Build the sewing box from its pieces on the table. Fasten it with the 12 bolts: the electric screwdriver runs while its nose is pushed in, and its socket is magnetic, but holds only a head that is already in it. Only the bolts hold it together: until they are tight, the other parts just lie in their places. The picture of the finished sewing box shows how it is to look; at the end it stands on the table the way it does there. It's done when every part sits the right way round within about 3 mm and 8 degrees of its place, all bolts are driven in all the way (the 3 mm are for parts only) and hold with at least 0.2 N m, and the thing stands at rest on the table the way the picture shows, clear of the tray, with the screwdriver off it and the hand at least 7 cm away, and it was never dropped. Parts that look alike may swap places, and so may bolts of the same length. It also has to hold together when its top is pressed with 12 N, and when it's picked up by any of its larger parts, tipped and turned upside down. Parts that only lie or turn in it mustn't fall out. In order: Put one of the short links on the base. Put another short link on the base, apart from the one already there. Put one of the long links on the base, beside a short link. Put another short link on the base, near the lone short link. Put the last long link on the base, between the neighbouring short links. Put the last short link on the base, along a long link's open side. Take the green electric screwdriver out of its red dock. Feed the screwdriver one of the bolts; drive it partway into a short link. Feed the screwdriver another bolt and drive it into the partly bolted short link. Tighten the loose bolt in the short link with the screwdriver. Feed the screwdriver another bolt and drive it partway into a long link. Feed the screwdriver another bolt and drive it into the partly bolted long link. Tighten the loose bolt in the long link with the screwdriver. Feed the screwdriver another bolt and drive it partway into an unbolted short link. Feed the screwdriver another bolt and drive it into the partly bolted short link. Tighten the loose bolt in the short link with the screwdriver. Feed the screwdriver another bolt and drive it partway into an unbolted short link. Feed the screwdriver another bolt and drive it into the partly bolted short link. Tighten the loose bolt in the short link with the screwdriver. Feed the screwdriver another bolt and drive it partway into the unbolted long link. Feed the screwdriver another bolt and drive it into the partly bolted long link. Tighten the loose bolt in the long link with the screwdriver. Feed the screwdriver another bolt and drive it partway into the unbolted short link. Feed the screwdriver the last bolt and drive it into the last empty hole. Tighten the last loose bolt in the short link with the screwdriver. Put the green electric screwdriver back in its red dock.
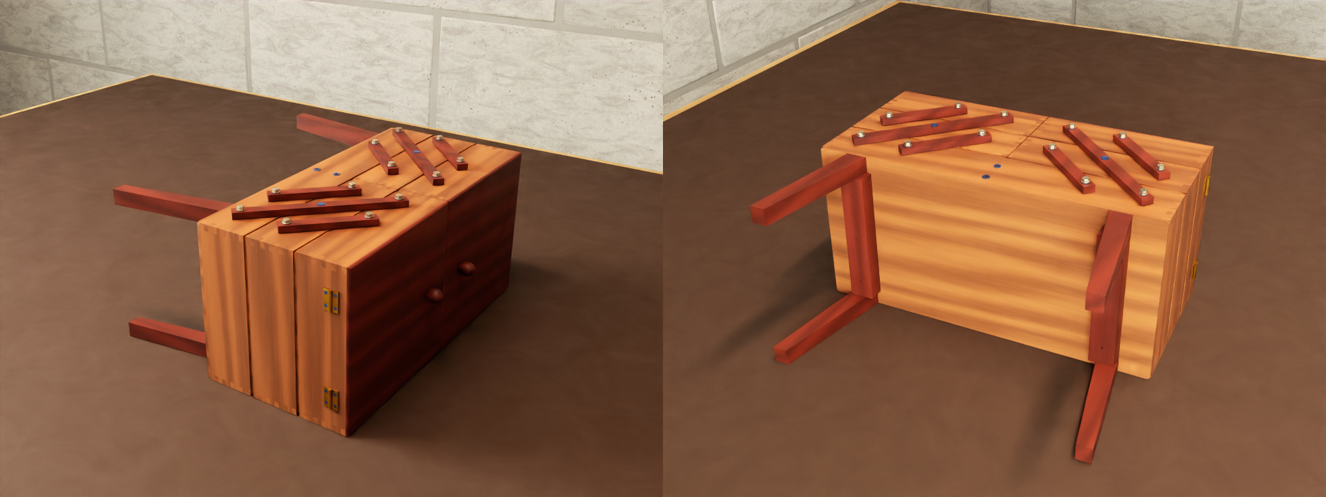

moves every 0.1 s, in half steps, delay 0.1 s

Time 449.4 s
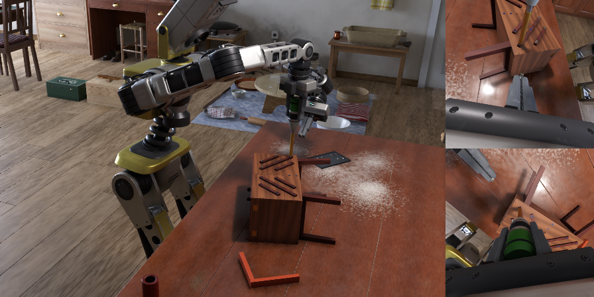C524 R561643641500600500561500421037e506588595 L572670666462566435413499550002e551625759

R503500499500506500500
hold
hold
hold
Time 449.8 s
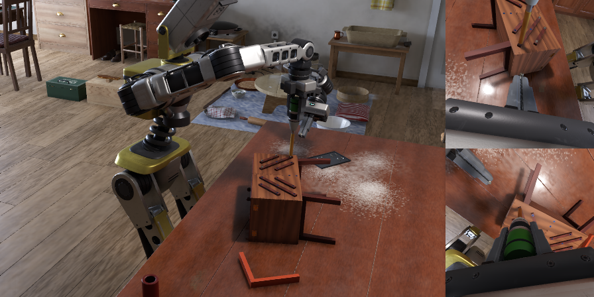C524 R562643641499600500559500419037e506588595 L572670666462566435413499550002e551625759

hold
hold
hold
R500500500
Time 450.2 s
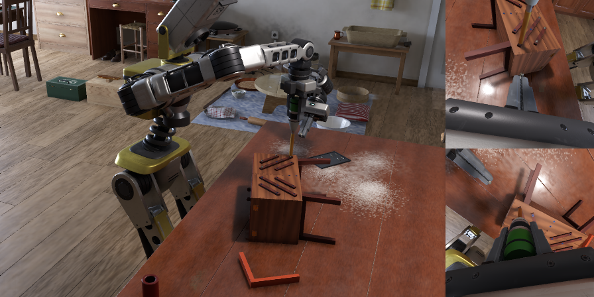C524 R562643641499600500559500419037e506588595 L572670666462566435413499550002e551625759

R500504500
R500510500
R501514498
R501514498
